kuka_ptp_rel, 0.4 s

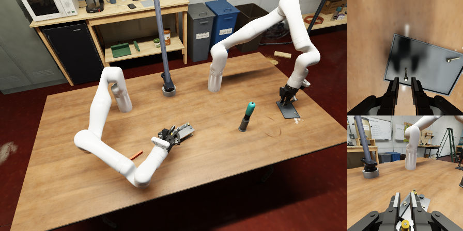R joints -21 100 -84 64 15 93 101, 437 -73 128, -74 65 -13, 66 75 2, 17. L joints -81 56 -56 101 56 56 90, 369 676 47, 0 0 -100, 100 3 0, 22. Camera 1001 -186 923, -64 13 -76, 26 96 -5

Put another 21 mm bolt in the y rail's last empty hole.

L: PTP_REL {A1 0.28, A2 0.59, A3 0.56, A4 -0.15, A5 0.51, A6 -0.48, A7 -0.15}
L: GRIP(15.3)
